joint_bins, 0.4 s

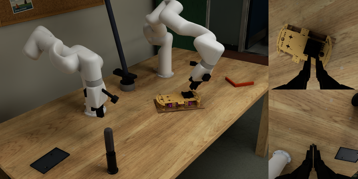R joints 31 -59 -59 153 -47 74 -12, 306 -487 157, 1 5 -100, 31 -95 -4, 2. L joints 74 43 -63 98 44 92 -26, 460 78 122, -44 -5 -90, 36 91 -22, 13. Camera 1227 -1187 815, -63 64 -44, 73 68 -6

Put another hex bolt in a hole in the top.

154 127 149 147 136 96 152 0 98 136 142 106 156 151 163 36
